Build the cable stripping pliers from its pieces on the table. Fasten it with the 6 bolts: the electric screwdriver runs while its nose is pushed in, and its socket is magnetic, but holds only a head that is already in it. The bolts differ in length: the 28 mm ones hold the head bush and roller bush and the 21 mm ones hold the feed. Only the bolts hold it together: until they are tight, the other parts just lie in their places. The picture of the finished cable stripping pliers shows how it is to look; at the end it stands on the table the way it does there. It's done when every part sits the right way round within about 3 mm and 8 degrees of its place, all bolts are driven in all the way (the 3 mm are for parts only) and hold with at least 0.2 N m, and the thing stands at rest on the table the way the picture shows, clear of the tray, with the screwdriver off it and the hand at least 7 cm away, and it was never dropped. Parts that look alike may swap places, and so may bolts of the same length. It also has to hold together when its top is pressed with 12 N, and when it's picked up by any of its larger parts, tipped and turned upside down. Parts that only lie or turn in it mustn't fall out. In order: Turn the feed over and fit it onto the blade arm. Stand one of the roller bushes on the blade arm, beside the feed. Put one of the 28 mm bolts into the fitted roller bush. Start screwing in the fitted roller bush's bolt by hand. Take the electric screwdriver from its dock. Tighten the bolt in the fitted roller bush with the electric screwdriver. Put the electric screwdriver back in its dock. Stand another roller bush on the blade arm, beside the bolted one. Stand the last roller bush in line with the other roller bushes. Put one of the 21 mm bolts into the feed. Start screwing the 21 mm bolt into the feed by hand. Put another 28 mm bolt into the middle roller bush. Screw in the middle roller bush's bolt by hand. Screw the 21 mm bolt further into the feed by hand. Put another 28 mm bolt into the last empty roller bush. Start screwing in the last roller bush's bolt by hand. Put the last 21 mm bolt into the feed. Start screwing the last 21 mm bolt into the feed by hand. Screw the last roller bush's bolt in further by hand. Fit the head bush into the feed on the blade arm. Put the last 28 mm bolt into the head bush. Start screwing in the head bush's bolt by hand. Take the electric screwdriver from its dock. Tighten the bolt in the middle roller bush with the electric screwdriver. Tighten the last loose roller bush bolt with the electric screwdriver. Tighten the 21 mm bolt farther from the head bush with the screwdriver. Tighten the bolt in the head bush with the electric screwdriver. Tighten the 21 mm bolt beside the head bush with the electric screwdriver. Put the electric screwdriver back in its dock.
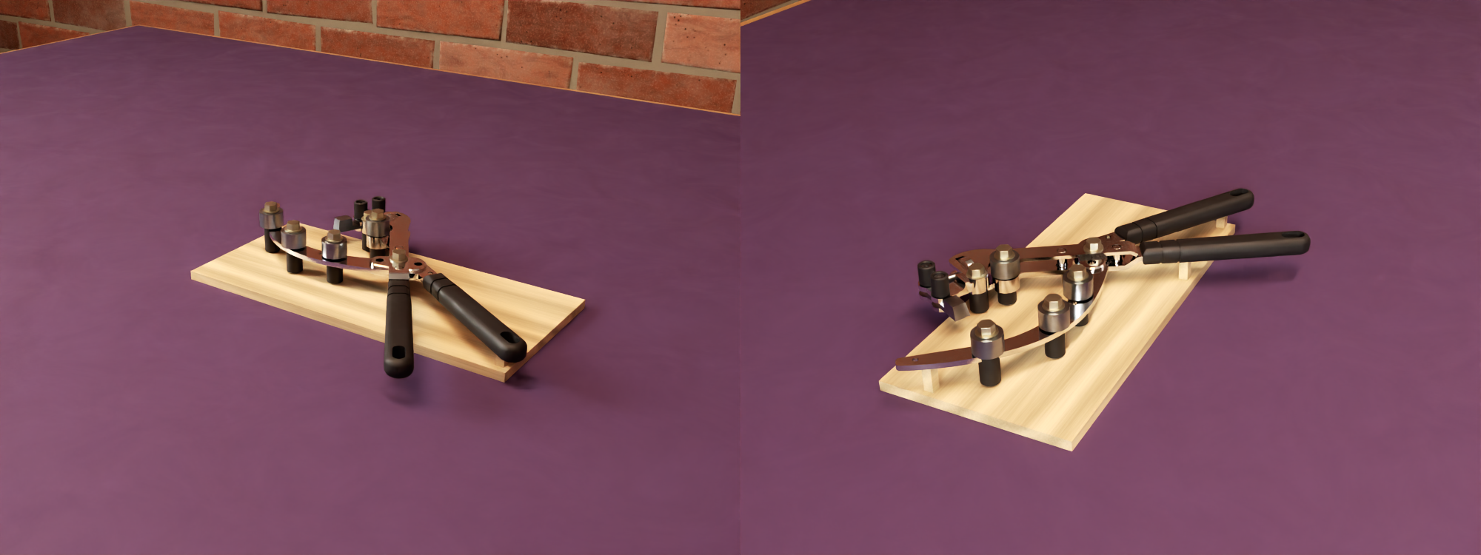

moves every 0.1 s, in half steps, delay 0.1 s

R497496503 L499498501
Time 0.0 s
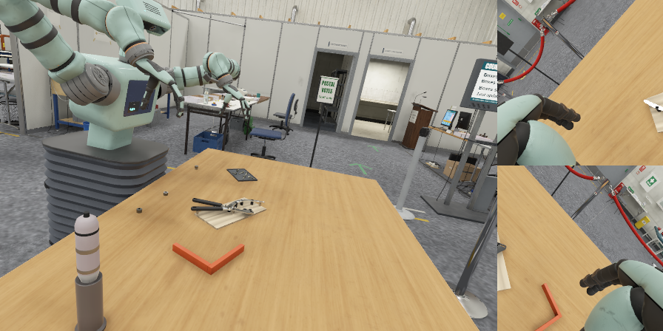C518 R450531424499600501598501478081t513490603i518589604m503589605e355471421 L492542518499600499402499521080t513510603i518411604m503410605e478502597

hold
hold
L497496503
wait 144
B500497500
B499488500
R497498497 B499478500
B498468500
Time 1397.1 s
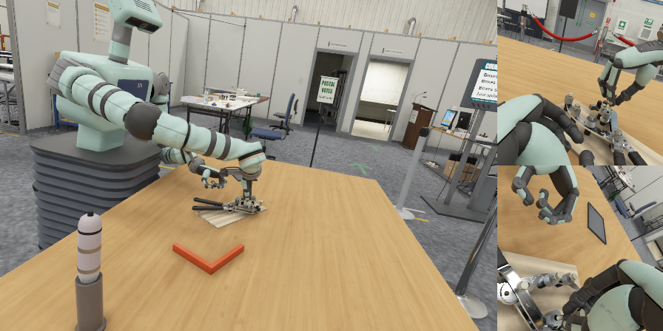C518 R514600465514599501504499600000t513534603i520544605m505546604e442538420 L485603480527550417405500469004t515473590i515449591m505464562e412601569

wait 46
R499496501
hold
hold
R499496504
hold
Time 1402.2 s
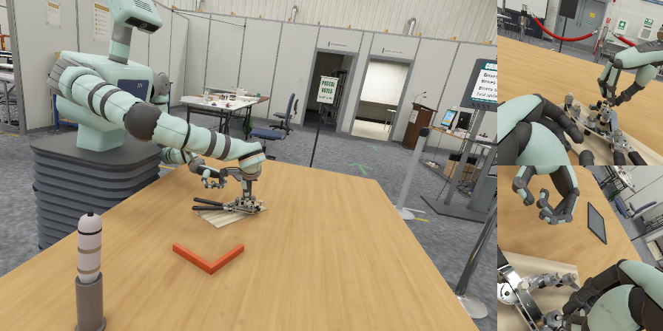C518 R514600465514599501504499600000t513534603i520544605m505546604e442538420 L485603480527550417405500469004t515473590i515449591m505464562e412601569

hold
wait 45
R497498500
R499500501
hold
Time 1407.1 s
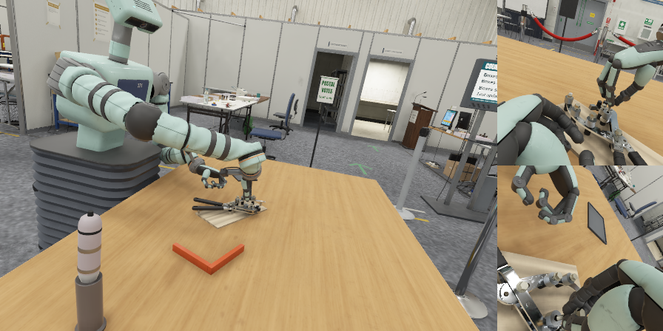C518 R514600466514599501504499600000t513534603i520544605m505546604e442538420 L485603480527550417405500469004t515473590i515449591m505464562e412601569

R497498503
hold
R499498501
hold
R499500501
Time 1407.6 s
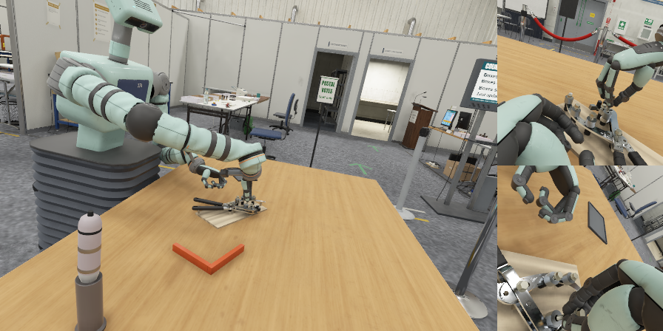C518 R514600466514599501504499600000t513534603i520544605m505546604e442539420 L485603480527550417405500469004t515473590i515448591m505464562e412601569

hold
hold
R496498502
hold
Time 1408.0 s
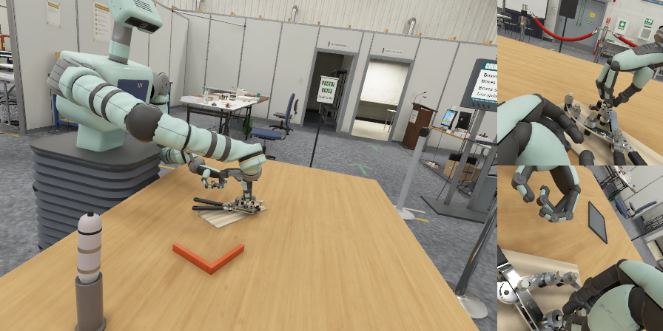C518 R514601466514599501504499600000t513534603i520544605m505546604e442539420 L485603480527550417405500469004t515473590i515448591m505464562e412601569

hold
R499498501
hold
hold
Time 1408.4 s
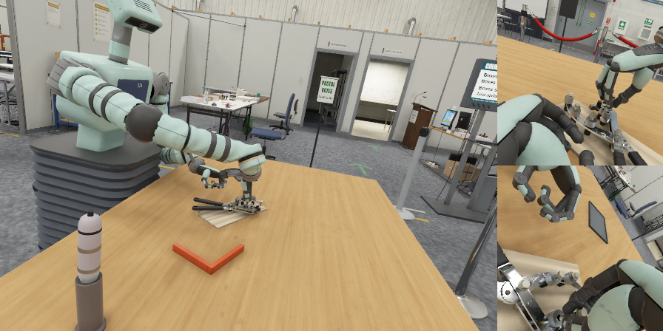C518 R514601466514599501504499600000t513534603i520544605m505546604e442539421 L485603480527550417405500469004t515473590i515448591m505464562e412601569

hold
hold
hold
hold
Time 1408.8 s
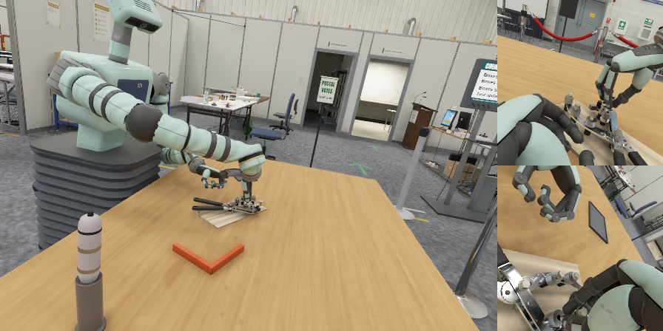C518 R514601466514599501504499600000t513534603i520544605m505546604e442539421 L485603480527550417405500469004t515473590i515448591m505464562e412601569

hold
R496496502
R496494502
R497492500
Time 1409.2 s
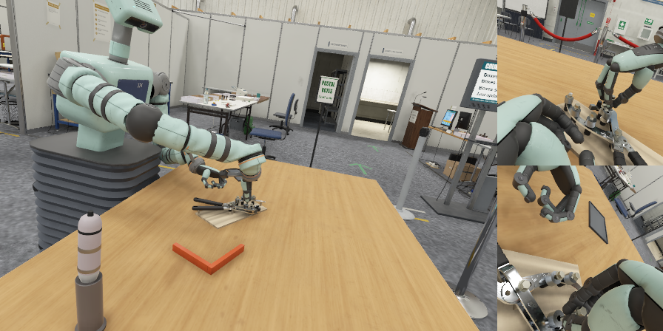C518 R514601466514599501504499600000t513534603i520544605m505546604e442539420 L485603480527550417405500469004t515473590i515448591m505464562e412601569

R499490501
R497490503
hold
R497496500
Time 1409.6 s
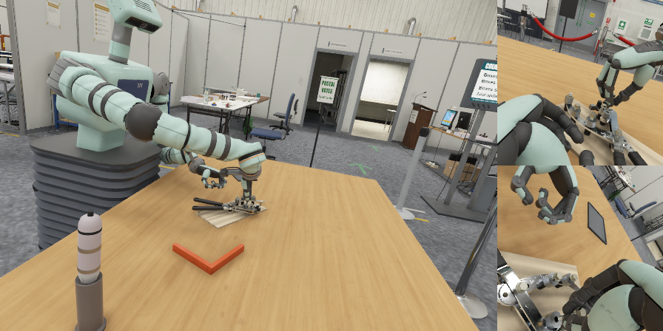C518 R514600466514599501504499600000t513534603i520544605m505546604e442538420 L485603480527550417405500469004t515473590i515448591m505464562e412601569

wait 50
R497498500
hold
R497498500
R496500502
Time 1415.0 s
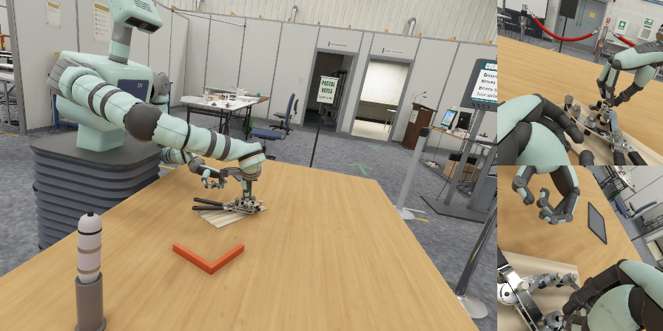C518 R514600466514599501504499600000t513534603i520544605m505546604e442539420 L485603480527550417405500469004t515473590i515448591m505464562e412601569

hold
R499500501
hold
hold
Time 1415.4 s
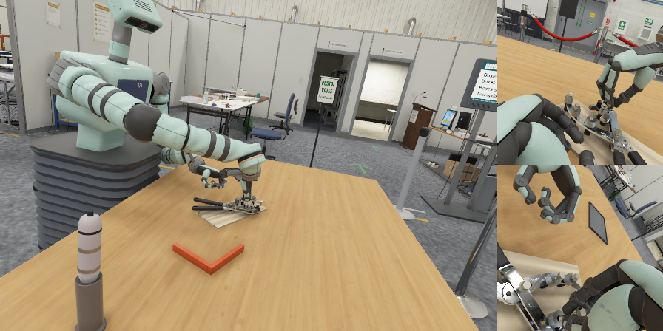C518 R514601466514599501504499600000t513534603i520544605m505546604e442539420 L485603480527550417405500469004t515473590i515448591m505464562e412601569

R497498500
hold
R497498503
R497498503
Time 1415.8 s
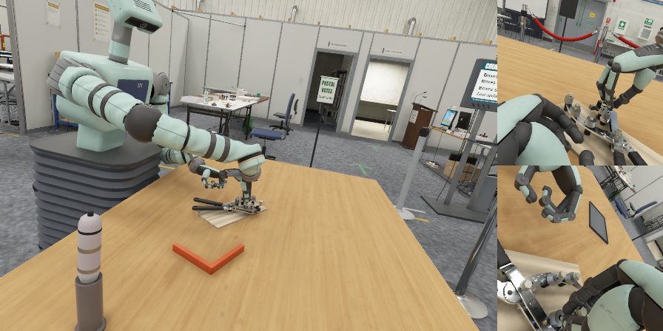C518 R514601466514599501504499600000t513534603i520544605m505546604e442539420 L485603480527550417405500469004t515473590i515448591m505464562e412601569

hold
hold
hold
hold
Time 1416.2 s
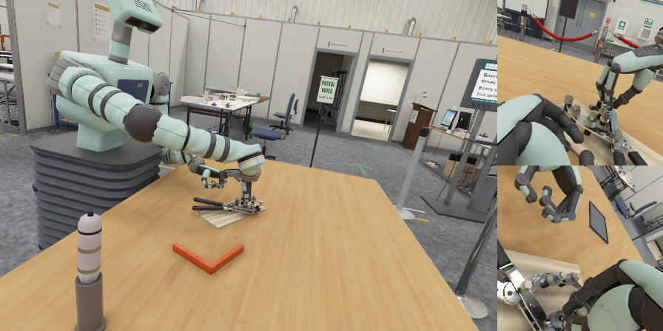C518 R513601466514599501504499600000t513534603i520544605m505546604e442539420 L485603480527550417405500469004t515473590i515448591m505464562e412601569

hold
hold
hold
hold
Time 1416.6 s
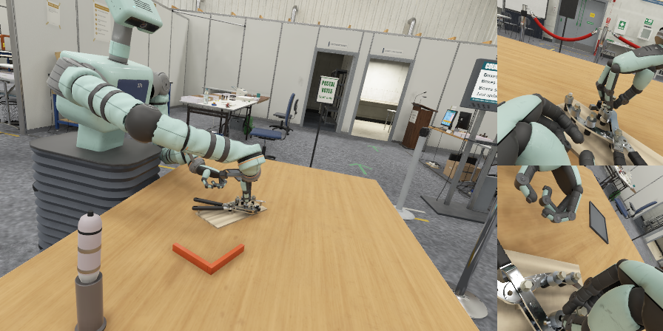C518 R513601466514599501504499600000t513534603i520544605m505546604e442539420 L485603480527550417405500469004t515473590i515448591m505464562e412601569

hold
R497494500
R497492500
R497490500
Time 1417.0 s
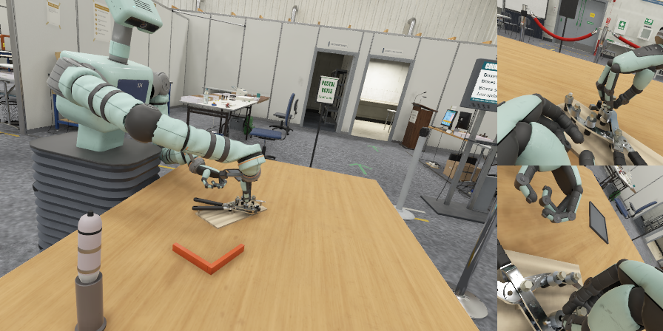C518 R513601466514599501504499600000t513534603i520544605m505546604e442539420 L485603480527550417405500469004t515473590i515448591m505464562e412601569

hold
R499494501
hold
hold
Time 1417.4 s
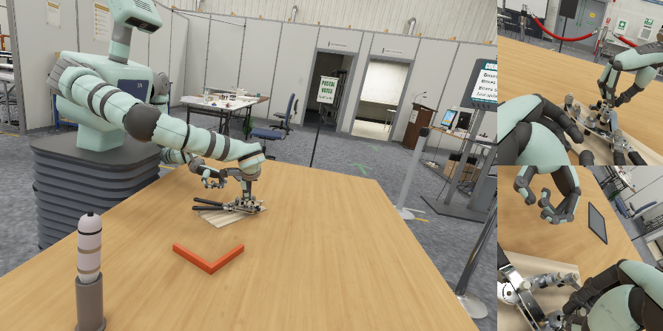C518 R514600465514599501504499600000t513534603i520544605m505546604e442539420 L485603480527550417405500469004t515473590i515448591m505464562e412601569

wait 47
R496496502
R496498502
R497500500
hold
